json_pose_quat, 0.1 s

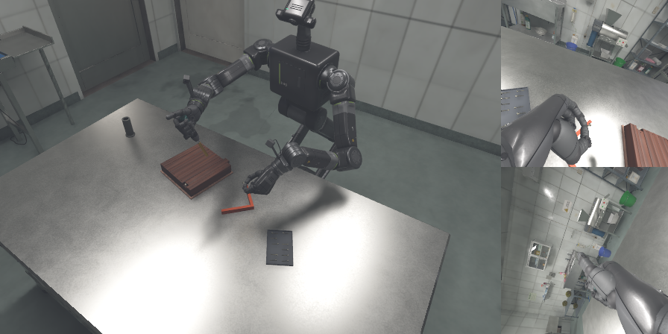R 724 71 392, 31 93 20, 93 -25 -27, 0, tips 66 94 79, 22 47 75, 5 41 71, -12 38 69, -29 44 72. L 620 214 142, 23 -76 -60, -87 -44 22, 0, tips 17 -39 106, 19 -52 108, 6 -44 64, -10 -42 57, -22 -42 52. Base. Camera 1249 845 1059, -53 -51 -68, -69 72 1
{"right": {"position": [0.724, 0.071, 0.392], "rotation": [0.536, -0.560, -0.295, -0.559], "gripper": 0.000, "thumb": [0.066, 0.094, 0.079], "index": [0.022, 0.047, 0.075], "middle": [0.005, 0.041, 0.071], "ring": [-0.012, 0.038, 0.069], "little": [-0.029, 0.044, 0.072]}, "left": {"position": [0.620, 0.214, 0.142], "rotation": [0.313, 0.785, -0.429, 0.318], "gripper": 0.000, "thumb": [0.017, -0.039, 0.106], "index": [0.019, -0.052, 0.108], "middle": [0.006, -0.044, 0.064], "ring": [-0.010, -0.042, 0.057], "little": [-0.022, -0.042, 0.052]}, "base": [0.000, 0.000, 0.000]}

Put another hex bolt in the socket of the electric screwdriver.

{"right": {"position": [0.722, 0.078, 0.408], "rotation": [0.555, -0.567, -0.268, -0.547], "thumb": [0.065, 0.095, 0.079], "index": [0.022, 0.047, 0.072], "middle": [0.005, 0.043, 0.067], "ring": [-0.012, 0.039, 0.065], "little": [-0.029, 0.045, 0.072]}, "left": {"position": [0.610, 0.180, 0.154], "rotation": [0.359, 0.751, -0.420, 0.362], "thumb": [0.018, -0.044, 0.104], "index": [0.020, -0.048, 0.106], "little": [-0.021, -0.042, 0.051]}}
